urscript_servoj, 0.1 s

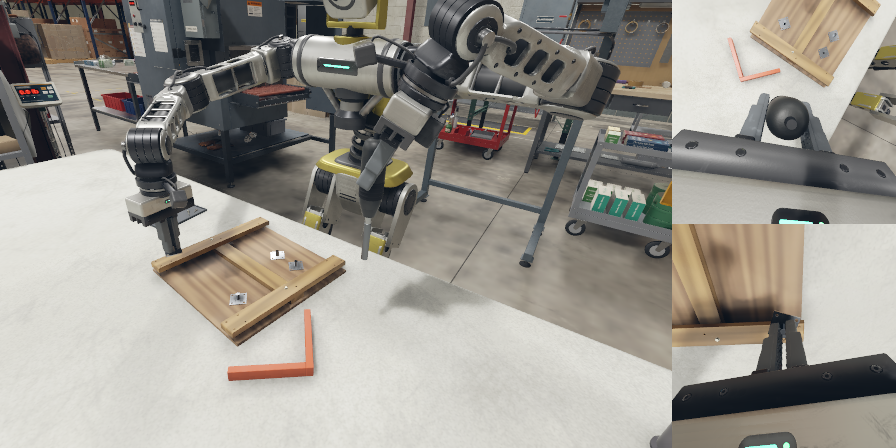R joints 75 16 -87 61 78 -82 -50, 546 -97 82, 0 0 -100, 100 9 0, 7. L joints 92 71 -77 99 111 -87 -45, 440 297 305, 11 -41 -90, -97 -25 0, 36. Torso joints 416. Base. Camera 857 522 481, -73 -49 -48, -58 82 4
servoj([1.3109, 0.2792, -1.5205, 1.0612, 1.3649, -1.4321, -0.8714]) # right
rq_move(240) # right
servoj([1.6112, 1.2439, -1.3436, 1.7340, 1.9425, -1.5201, -0.7811]) # left
rq_move(172) # left
set_torso([0.416])
set_base([0.000, 0.000, 0.0000])

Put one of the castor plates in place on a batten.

servoj([1.3259, 0.3171, -1.5572, 1.0441, 1.4019, -1.4020, -1.1660]) # right
rq_move(255) # right
servoj([1.6193, 1.2415, -1.3394, 1.7301, 1.9464, -1.5306, -0.7780]) # left
rq_move(195) # left
set_torso([0.413])
set_base([0.000, 0.000, 0.0001])
